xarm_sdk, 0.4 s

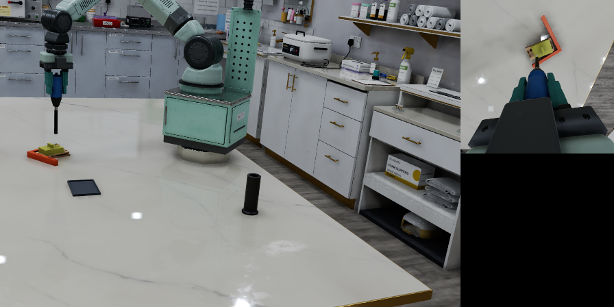R 314 -414 225, 0 0 -100, 85 -52 0, 37. Camera 1778 732 598, -90 -32 -29, -36 93 10
arm.set_servo_cartesian([313.8, -414.4, 225.2, 179.9, 0.1, 58.7])
arm.set_gripper_position(339)

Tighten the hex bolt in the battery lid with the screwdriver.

arm.set_servo_cartesian([312.8, -415.5, 216.8, 180.0, 0.1, 58.7])
arm.set_gripper_position(248)
